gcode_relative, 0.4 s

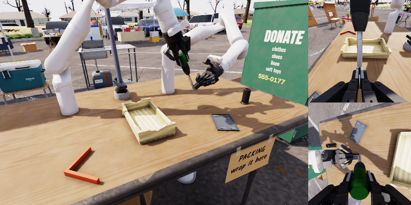R 420 209 307, -2 44 -90, 0 -90 -44, 33. L 419 303 162, 1 -87 -49, -100 -1 0, 2. Camera 1073 -218 460, -83 35 -43, 41 91 -4

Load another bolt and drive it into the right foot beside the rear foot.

T1 G91 G1 X0.1 Y-4.1 Z0.5 A0.0 B0.0 C0.0 S0.4
T2 G91 G1 X0.8 Y3.4 Z1.9 A0.1 B0.2 C0.3 S4.9
